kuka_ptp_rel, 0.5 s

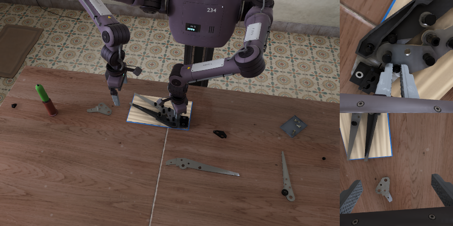R joints 138 58 -134 117 -78 20 52, 424 -294 254, -1 1 -100, 100 0 -1, 110. L joints 90 -4 -119 95 -62 -3 -54, 348 -63 33, 1 0 -100, -89 -46 0, 12. Torso joints 725. Base. Camera 1144 14 1170, -57 -8 -81, -15 99 1

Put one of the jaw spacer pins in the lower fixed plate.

R: PTP_REL {A1 -0.03, A2 -0.06, A3 0.02, A4 -0.02, A5 0.02, A6 0.01, A7 0.04}
L: PTP_REL {A1 0.69, A2 0.28, A3 0.66, A4 0.72, A5 -0.60, A6 0.43, A7 0.37}
L: GRIP(26.9)
